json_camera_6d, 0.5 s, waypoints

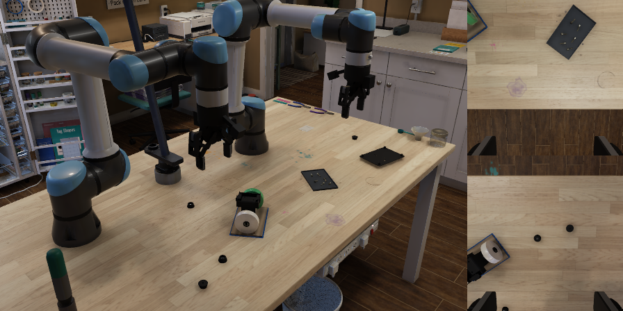R -48 8 1122, 1 89 45, -69 33 -64, 85. L 374 -142 1401, 2 90 44, 69 -33 64, 85. Camera 855, -2 -89 -45
{"right": {"position": [-0.048, 0.008, 1.122], "rotation": [0.724, 0.302, -0.621, -0.690, 0.335, -0.642], "gripper": 0.085}, "left": {"position": [0.374, -0.142, 1.401], "rotation": [-0.724, -0.293, 0.625, 0.690, -0.334, 0.642], "gripper": 0.085}}

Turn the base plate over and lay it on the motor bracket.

{"right": {"position": [-0.048, 0.008, 1.122], "rotation": [0.724, 0.302, -0.621, -0.690, 0.335, -0.642], "gripper": 0.085}, "left": {"position": [0.382, -0.139, 1.424], "rotation": [-0.762, -0.244, 0.600, 0.648, -0.317, 0.693], "gripper": 0.085}}
